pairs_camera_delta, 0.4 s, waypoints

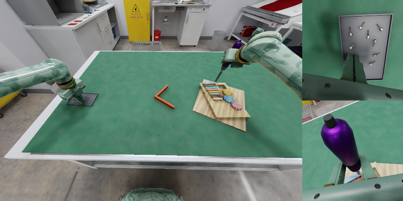R 403 -207 531, 20 -16 97, 97 18 -17, 31. L -396 4 574, -3 64 77, 34 -72 61, 2. Base. Head 0 50. Camera 455, 0 -65 -76

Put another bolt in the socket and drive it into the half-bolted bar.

R: position x=+0 y=-2 z=-2 rotation rx=+0.2 ry=+0.0 rz=+0.0 grip=-30 | L: position x=+0 y=+1 z=+1 grip=-2 | base forward=+0 left=+0 turn_left=+0.0
